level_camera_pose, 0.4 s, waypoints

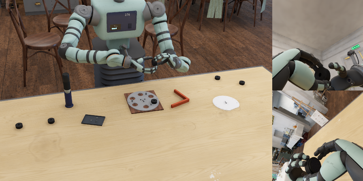R 98 720 1410, 91 -11 39, 39 48 -78, 47, tips 13 9 105, 20 69 105, 6 69 105. L 111 719 1419, -91 13 -40, -8 88 47, 30, tips 13 -18 104, 20 -60 105, 5 -61 106. Base. Camera 1050, 1 53 85, 100 -2 0
R524680602591489539539548422047t500500500i500500500m500500500 L528680605409513460492588547030t500500500i500500500m500500500 B500500500

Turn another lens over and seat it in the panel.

R524680602591489539539548422050t500499500i500501500m500501500 L528680605409513460492588547015t500491498i499504499m500505498
